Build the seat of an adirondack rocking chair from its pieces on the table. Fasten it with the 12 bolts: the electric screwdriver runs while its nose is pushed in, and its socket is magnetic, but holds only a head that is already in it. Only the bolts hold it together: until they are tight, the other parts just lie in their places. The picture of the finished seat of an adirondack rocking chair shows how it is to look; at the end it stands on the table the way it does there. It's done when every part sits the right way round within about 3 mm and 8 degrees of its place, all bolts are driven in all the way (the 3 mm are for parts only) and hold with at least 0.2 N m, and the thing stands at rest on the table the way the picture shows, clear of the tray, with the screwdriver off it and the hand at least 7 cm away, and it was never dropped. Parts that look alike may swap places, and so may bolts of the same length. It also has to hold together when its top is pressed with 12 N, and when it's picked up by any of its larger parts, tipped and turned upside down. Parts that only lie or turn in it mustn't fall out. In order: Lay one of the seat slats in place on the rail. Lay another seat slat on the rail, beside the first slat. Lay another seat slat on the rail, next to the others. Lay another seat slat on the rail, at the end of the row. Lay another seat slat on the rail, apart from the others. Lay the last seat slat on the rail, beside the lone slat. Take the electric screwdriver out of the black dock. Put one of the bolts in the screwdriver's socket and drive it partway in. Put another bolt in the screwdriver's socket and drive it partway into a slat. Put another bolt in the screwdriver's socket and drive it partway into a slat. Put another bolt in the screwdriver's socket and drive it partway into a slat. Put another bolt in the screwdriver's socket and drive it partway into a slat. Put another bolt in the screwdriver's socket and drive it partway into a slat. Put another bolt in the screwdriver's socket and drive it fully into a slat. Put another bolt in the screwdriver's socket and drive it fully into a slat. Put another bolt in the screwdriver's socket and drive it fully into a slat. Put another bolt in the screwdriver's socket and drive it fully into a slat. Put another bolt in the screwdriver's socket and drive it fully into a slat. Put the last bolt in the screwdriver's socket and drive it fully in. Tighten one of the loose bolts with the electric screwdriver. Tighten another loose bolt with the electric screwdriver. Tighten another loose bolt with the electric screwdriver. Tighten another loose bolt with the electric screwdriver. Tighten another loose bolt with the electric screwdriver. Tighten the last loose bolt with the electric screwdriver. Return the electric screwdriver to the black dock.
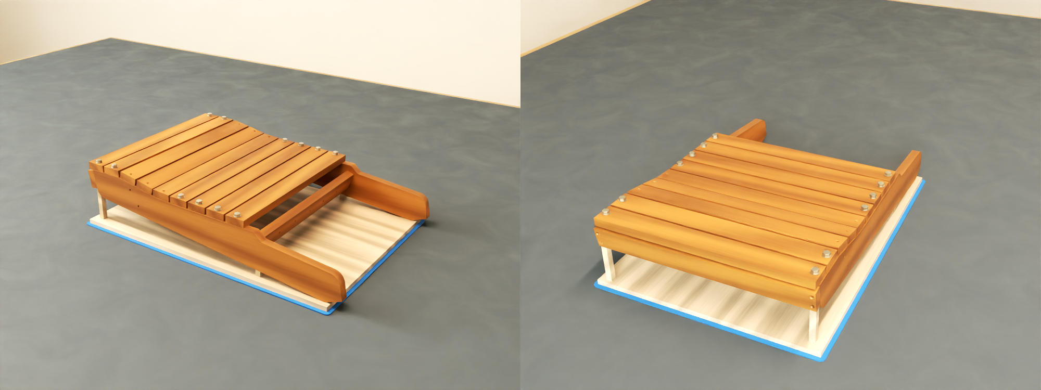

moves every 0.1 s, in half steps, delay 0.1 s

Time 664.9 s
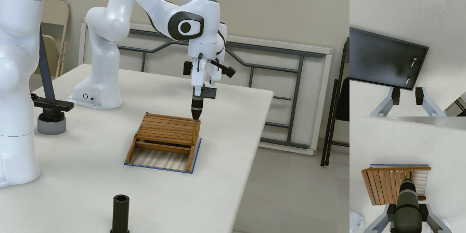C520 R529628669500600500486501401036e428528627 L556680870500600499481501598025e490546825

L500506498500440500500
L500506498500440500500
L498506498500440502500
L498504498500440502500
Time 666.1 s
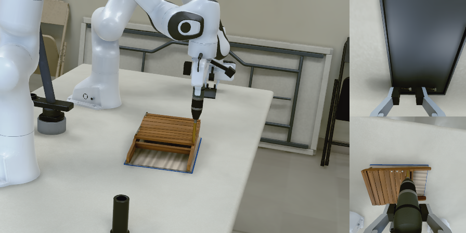C520 R529628669500600501486501401036e428528627 L555684870500600499400500510025e497549816

L500504500
hold
L500500500500500500497
L500500500500500500496
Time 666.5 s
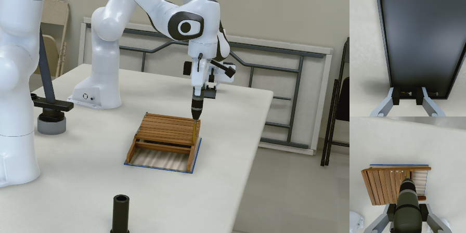C520 R529628669500600501486501401036e428528627 L555685869500600499401500510025e498549816

L500500500500500500508
hold
L500500500500500500497
hold
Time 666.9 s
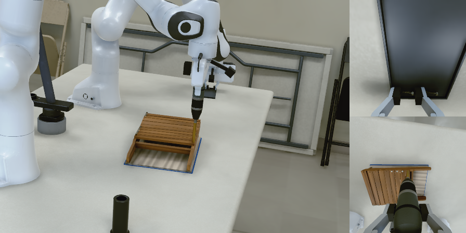C520 R529628669500600500486501401036e428528627 L555685869500600500401500510023e498549816

hold
hold
L500500500500500500497
hold
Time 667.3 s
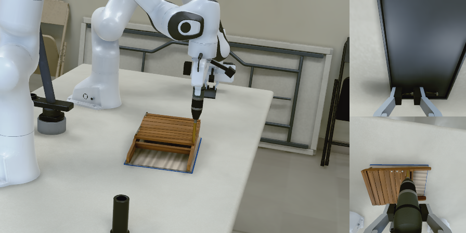C520 R529628669500600500486501401036e428528627 L555685869500600500401500510018e498549816

hold
hold
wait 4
L498500496
L498498494
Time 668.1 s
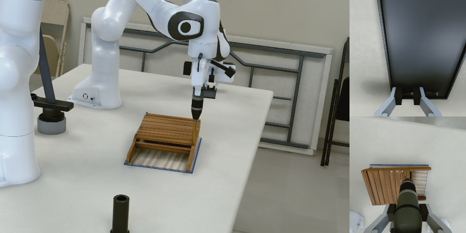C520 R529628669500600500486501401036e428528627 L555685869500600500401500510017e498549816

L498498492
L498500492
L498500494
L500498498500500500505
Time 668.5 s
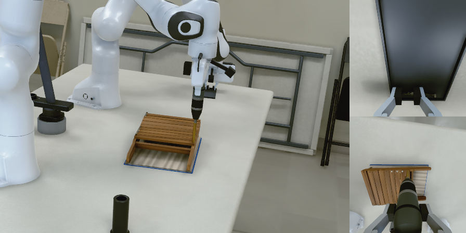C520 R529628669500600500486501401036e428528627 L554685868500600500401500510017e498549815

hold
L500500500
hold
hold
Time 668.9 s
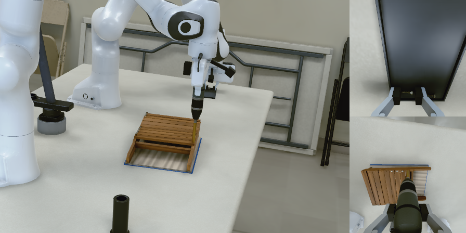C520 R529628669500600500486501401036e428528627 L554685868500600500401500510022e498549815

hold
hold
hold
hold
hold
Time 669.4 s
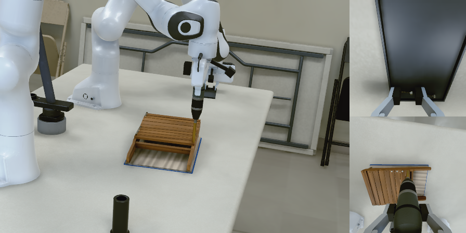C520 R529628669500600500486501401036e428528627 L554685868500600500401500510022e498549815

L500498500500502500497
L500490500500506500496
L502484500500516500508
L504488500500538500500
L502496500500560500497
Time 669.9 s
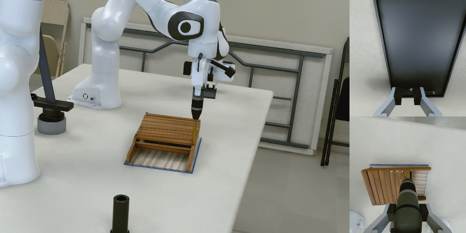C520 R529628669500600500486501401036e428528627 L555683868500600500401500516018e496547815

L504496502500576500500
L506494504500586500500
L504496502498588500497e482496531
L504496502498588500500
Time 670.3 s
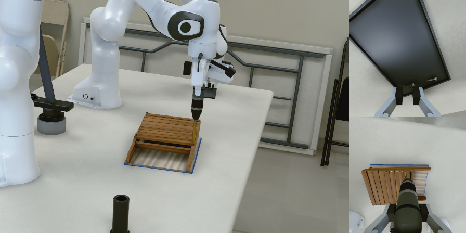C520 R529628669500600501486501401036e428528627 L556682868500600500425500566015e494546819

L504496504498586498497
L506496502500578498500
R500500500 L502498504500562500500
L504498500500546500500
